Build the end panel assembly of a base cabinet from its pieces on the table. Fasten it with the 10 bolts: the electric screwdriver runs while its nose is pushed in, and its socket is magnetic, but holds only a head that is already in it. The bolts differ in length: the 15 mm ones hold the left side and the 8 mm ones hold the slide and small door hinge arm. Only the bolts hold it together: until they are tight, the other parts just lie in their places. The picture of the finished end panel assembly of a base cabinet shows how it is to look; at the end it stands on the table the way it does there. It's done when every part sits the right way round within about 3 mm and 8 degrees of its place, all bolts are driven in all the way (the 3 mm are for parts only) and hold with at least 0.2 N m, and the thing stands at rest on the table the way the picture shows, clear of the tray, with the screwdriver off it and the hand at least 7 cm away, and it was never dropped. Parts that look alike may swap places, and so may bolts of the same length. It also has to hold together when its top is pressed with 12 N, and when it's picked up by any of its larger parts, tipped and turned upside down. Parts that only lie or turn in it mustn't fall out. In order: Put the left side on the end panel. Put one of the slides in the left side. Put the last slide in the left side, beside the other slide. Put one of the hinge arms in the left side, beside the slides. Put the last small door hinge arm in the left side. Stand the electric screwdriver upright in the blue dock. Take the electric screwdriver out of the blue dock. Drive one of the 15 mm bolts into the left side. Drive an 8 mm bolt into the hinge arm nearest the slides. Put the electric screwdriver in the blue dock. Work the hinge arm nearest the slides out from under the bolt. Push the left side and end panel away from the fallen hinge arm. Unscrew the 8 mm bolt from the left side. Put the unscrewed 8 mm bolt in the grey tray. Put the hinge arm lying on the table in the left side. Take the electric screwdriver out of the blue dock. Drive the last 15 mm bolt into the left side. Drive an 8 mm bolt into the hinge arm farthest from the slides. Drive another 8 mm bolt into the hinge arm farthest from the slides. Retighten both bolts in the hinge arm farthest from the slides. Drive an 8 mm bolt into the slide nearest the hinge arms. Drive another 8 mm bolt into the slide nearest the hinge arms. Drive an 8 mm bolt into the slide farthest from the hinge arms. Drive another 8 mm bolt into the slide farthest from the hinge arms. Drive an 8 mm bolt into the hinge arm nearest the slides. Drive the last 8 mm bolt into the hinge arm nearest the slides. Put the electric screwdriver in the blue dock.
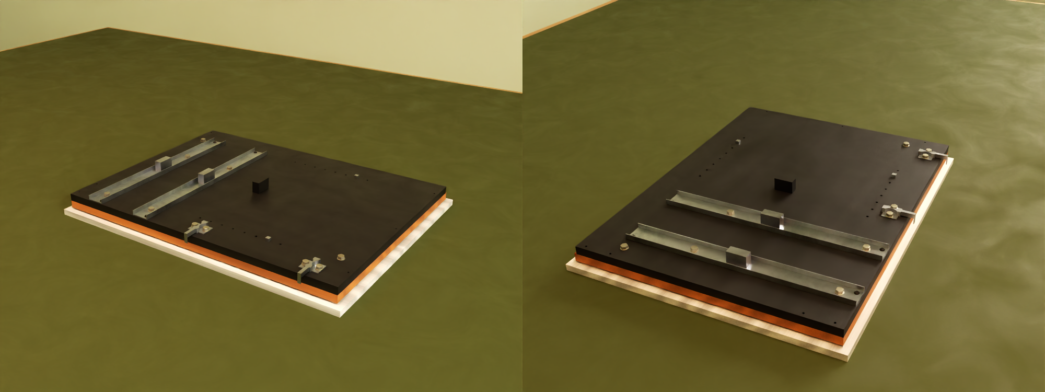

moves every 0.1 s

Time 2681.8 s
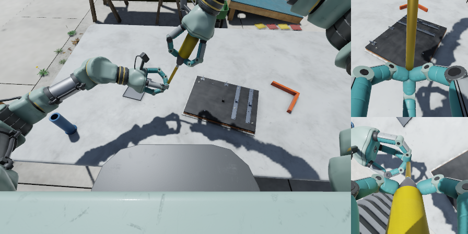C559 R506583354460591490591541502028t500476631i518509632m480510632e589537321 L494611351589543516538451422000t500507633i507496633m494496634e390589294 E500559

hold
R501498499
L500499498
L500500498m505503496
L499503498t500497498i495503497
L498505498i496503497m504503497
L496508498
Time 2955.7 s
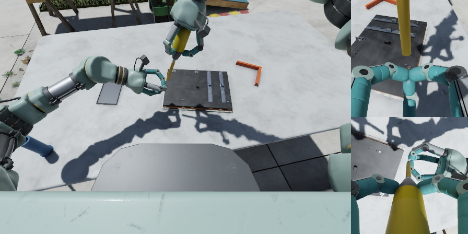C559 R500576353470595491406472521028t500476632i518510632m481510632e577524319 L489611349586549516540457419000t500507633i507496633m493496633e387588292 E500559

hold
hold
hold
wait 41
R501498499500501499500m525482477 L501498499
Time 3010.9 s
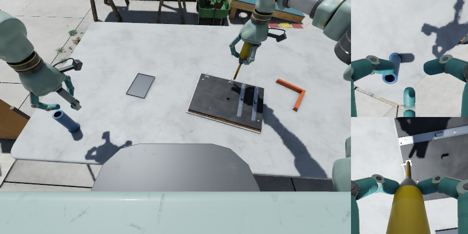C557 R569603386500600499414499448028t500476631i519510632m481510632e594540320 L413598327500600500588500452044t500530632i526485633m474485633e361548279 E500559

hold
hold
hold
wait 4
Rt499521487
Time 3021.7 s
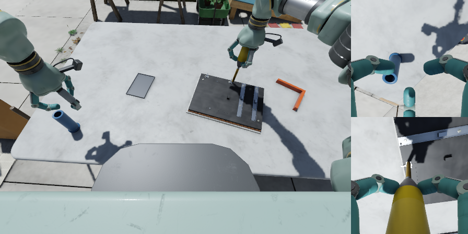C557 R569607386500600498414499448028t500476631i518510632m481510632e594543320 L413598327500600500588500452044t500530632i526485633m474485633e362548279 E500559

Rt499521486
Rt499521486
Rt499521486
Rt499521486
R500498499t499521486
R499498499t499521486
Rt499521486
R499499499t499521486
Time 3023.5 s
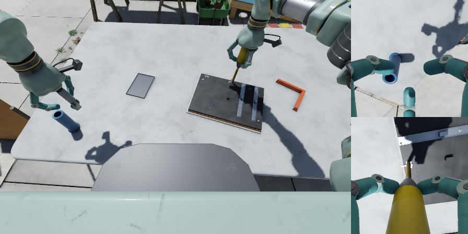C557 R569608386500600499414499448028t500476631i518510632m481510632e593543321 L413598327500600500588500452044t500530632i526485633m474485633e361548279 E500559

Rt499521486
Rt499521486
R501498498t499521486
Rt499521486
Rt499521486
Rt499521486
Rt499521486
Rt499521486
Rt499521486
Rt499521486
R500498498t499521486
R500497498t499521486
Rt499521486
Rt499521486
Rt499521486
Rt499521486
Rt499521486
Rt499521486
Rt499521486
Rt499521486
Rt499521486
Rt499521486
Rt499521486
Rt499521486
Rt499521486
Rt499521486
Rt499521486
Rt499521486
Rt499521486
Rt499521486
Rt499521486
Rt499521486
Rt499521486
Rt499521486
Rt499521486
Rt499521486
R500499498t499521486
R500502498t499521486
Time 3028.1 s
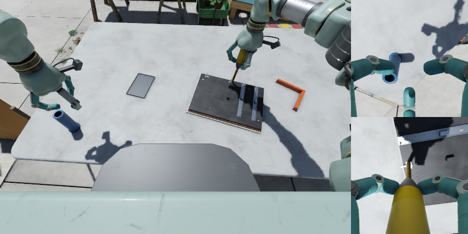C557 R569609387500600499414500448028t500476631i518510631m481510632e593544321 L413598327500600500588500452044t500530632i526485633m474485633e362548280 E500559

R501505497
Rt499520487
R502505498t499520487
Rt499520487
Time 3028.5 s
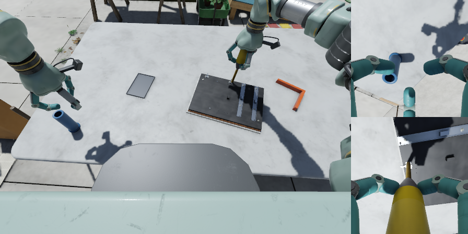C557 R568610387500600499414500448028t500476631i518510631m481510632e594544321 L413598327500600500588500452044t500530632i526485633m474485633e362548280 E500559

R502505499t499521487
R501505499t499521487
Rt499521487
R500506498t499521487
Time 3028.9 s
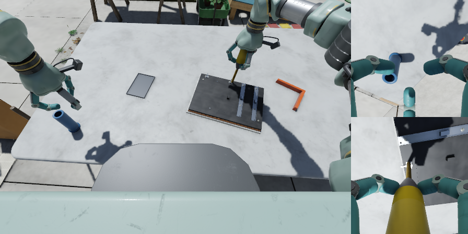C557 R569610387500600499414499448028t500476631i519510631m481510631e593544321 L413598327500600500588500452044t500530632i526485633m474485633e362548280 E500559

Rt499521487
Rt499520487
R501505497t499520487
R502505498t499520487
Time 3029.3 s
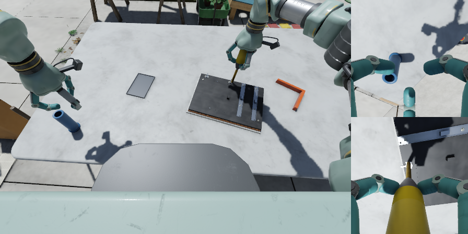C557 R568610387500600499414500448028t500476631i519509631m481510631e593545321 L413598327500600500588500452044t500530632i526485633m474485633e362548280 E500559

R502505498t499520487
R502506498t499520487
Rt499521487
Rt499520487
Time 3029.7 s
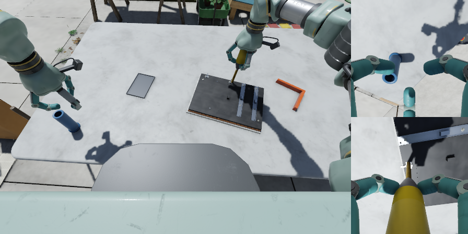C557 R568610387500600499414500448028t500476631i519510631m481510631e593545321 L413598327500600500588500452044t500530632i526485633m474485633e362548280 E500559

Rt499520487
Rt499520487
Rt499521487
Rt499520487
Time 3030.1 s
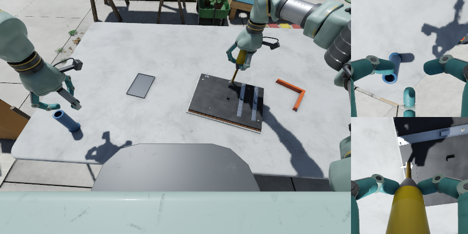C557 R569610387500600499414500448028t500476631i519510631m481510631e593545321 L413598327500600500588500452044t500530632i526485633m474485633e362548280 E500559

Rt499520487
R501506498
Rt499521487
Rt499521487i477491485m525480474
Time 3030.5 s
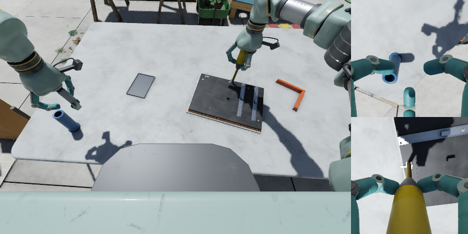C557 R568610387500600499415500448028t500477631i522507631m484512631e593545321 L413598327500600500588500452044t500530632i526485633m474485633e362548280 E500559

Rt499521487
Rt499520487m522480476
Rt499520487m521480477
Ri476492484m522480477
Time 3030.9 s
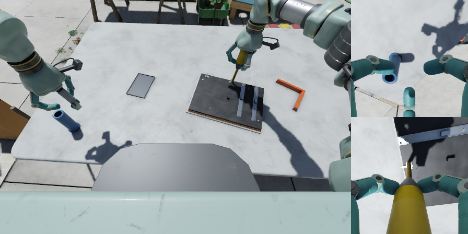C557 R569610387500600499414500448028t500476631i521508631m483511631e593545321 L413598327500600500588500452044t500530632i526485633m474485633e362548280 E500559

R501506498
Rm522480477
Rm522480478
Ri476492485
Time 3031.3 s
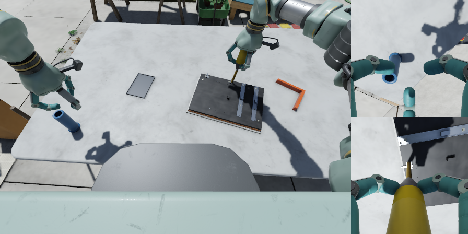C557 R569610387500600499414500448028t500476631i520509631m483511631e593545321 L413598327500600500588500452044t500530632i526485633m474485633e362548280 E500559

hold
hold
hold
hold
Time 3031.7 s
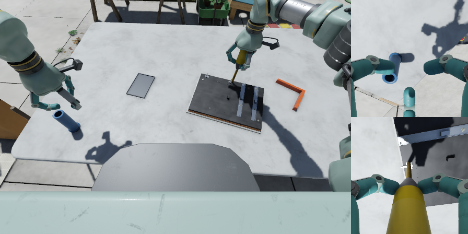C557 R569610387500600499414500448028t500476631i520509631m483511631e593545321 L413598327500600500588500452044t500530632i526485633m474485633e362548280 E500559

Rm521479478
Re497499501
Le501500502
R501500498i476492485
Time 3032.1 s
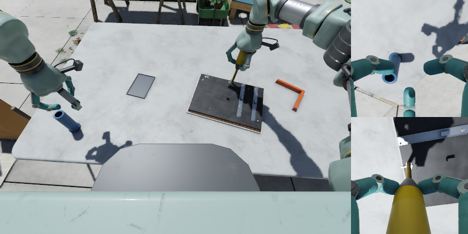C557 R569611387500600499414500448028t500476631i519510631m482510631e593545322 L413599327500600500588500452044t500530632i526485633m474485633e362548280 E500559

R501483498
R502469498
R502467498
R501472498t499521486i479490484
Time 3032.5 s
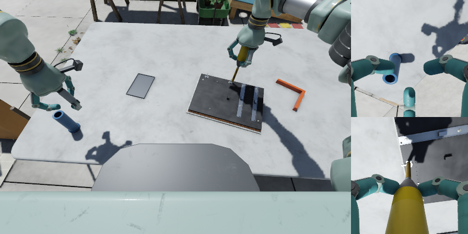C557 R569607386500600498414499448028t500476631i516511631m479509632e593541320 L413599327500600500588500452044t500530632i526485633m474485633e361548279 E500559

Ri480489485m526483477
Ri481488485
hold
hold
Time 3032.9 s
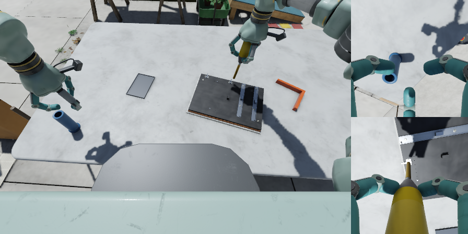C557 R569602386500600499414499448028t500476631i516512631m479508632e593539320 L413599327500600500588500452044t500530632i526485633m474485633e361548279 E500559

Rt499521486m527484476
Rt499521486
Rt499521486i481487484
Rt499521486
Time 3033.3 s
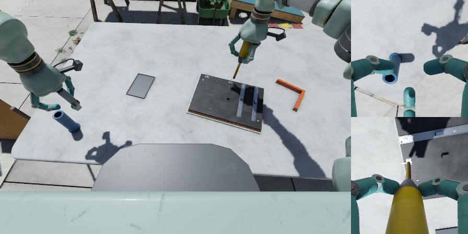C557 R569602386500600498414499448028t500476631i516511631m479509632e593539320 L413599327500600500588500452044t500530632i526485633m474485633e361548279 E500559

Rt499521486
Rt499521486m527484475
Rt499521486
Rt499521486
Rt499521486
Rt499521486
Rt499521486i481487484m528484475
Rt499521486
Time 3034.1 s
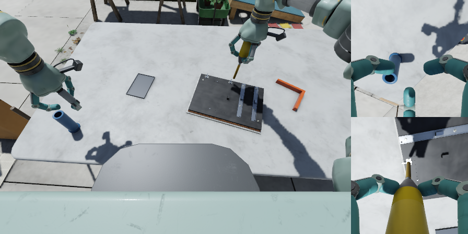C557 R569602386500600499414499448028t500476631i517511631m479509632e593539320 L413599327500600500588500452044t500530632i526485633m474485633e361548279 E500559

Rt499521486i481486485
Rt499521486
Rt499521486m528484474
Rt499521486i481487484
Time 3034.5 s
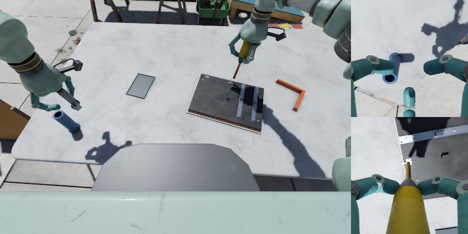C557 R569602386500600499414499448028t500476631i518510632m480510632e593539320 L413599327500600500588500452044t500530632i526485633m474485633e361548279 E500559

Rt499521486
Rt499521486
Rt499521486
Rt499521486
Rt499521486
Rt499521486
Rt499521486
Rt499521486
Rt499521486i480487483
Rt499521486
Rt499521486
Rt499521486
Rt499521486
Rt499521486
Rt499521486
Rt499521486
Rt499521486
Rt499521486m528483474
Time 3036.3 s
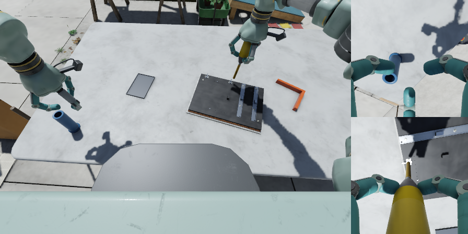C557 R569602386500600499414499448028t500476631i518510632m481510632e593539320 L413599327500600500588500452044t500530632i526485633m474485633e361548279 E500559

Rt499521486
Rt499521486
Rt499521486m527484475
Rt499521486i479487483
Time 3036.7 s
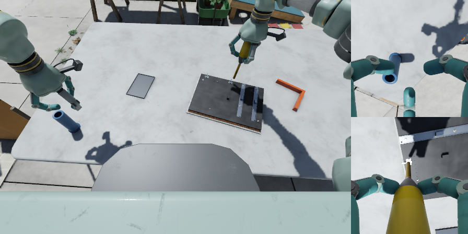C557 R569602386500600499414499448028t500476631i519510632m481510632e593539320 L413599327500600500588500452044t500530632i526485633m474485633e361548279 E500559

Rt499521486m527483475
Rt499521486m527483474
Rt499521486
Rt499521486
Rt499521486
Rt499521486
Rt499521486
Rt499521486m527483475
Rt499521486
Rt499521486
Rt499521486
Rt499521486
Rt499521486
Rt499521486
Rt499521486
Rt499521486
Rt499521486
Rt499521486
Rt499521486
Rt499521486
Rt499521486
Rt499521486
Rt499521486
Rt499521486
Rt499521486
Rt499521486
Rt499521486
Rt499521486
Rt499521486
Rt499521486
Rt499521486
Rt499521486
Rt499521486
Rt499521486
Rt499521486
Rt499521486
Rt499521486
Rt499521486i478488482
Rt499521486
Rt499521486
Rt499521486m526483475
Rt499521486
Rt499521486
